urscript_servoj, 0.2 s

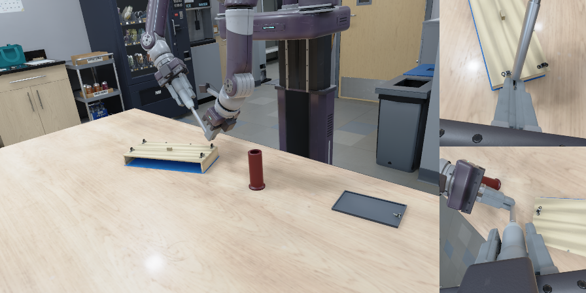R joints 0 30 64 65 68 44 -96, 431 -48 230, 2 65 -76, 58 -63 -52, 36. L joints 1 67 30 76 80 41 11, 431 53 125, 0 -64 -77, -100 0 0, 3. Torso joints 890. Base. Camera 1031 804 487, -59 -70 -39, -73 67 -10
servoj([0.0077, 0.5301, 1.1177, 1.1331, 1.1903, 0.7610, -1.6814]) # right
rq_move(158) # right
servoj([0.0217, 1.1705, 0.5181, 1.3243, 1.4012, 0.7101, 0.1937]) # left
rq_move(248) # left
set_torso([0.890])
set_base([0.000, 0.000, 0.0000])

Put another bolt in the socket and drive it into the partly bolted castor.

servoj([0.0088, 0.5267, 1.1178, 1.1354, 1.1893, 0.7613, -1.6811]) # right
rq_move(255) # right
servoj([0.0201, 1.1736, 0.5177, 1.3220, 1.4019, 0.7098, 0.1948]) # left
rq_move(210) # left
set_base([0.000, 0.000, 0.0001])
